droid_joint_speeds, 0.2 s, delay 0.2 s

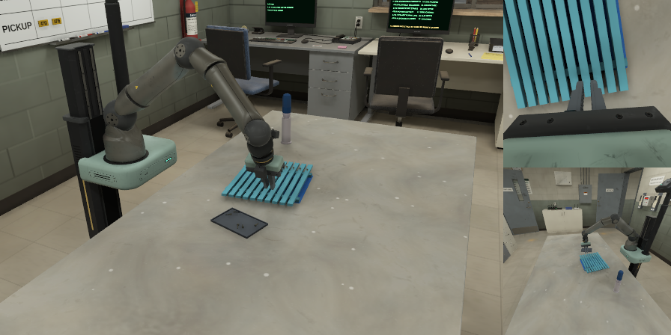R joints -9 47 -27 85 46 66 52, 627 -2 67, -1 39 -92, 100 3 1, 11. Torso joints 433. Base. Camera 1154 -1168 725, -41 81 -42, 90 44 -2

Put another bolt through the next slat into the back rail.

[0.70, 0.41, 0.25, -0.59, 0.26, 0.67, -0.21, 0.90, 0.000, 0.000, 0.000, 0.00]
